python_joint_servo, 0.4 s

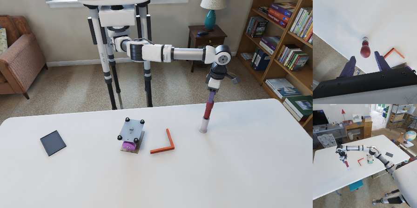R joints -14 106 -96 59 -73 93 14, 703 455 264, 0 1 -100, 85 -52 -1, 56. Torso joints 637. Base. Camera 1349 125 851, -72 6 -69, 9 100 -1
arm.servo_j([-0.248, 1.853, -1.668, 1.032, -1.273, 1.621, 0.253])
arm.gripper.move(0.056)
torso.move(0.637)
base.move(0.000, 0.000, 0.000)

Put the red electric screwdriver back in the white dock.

finish()
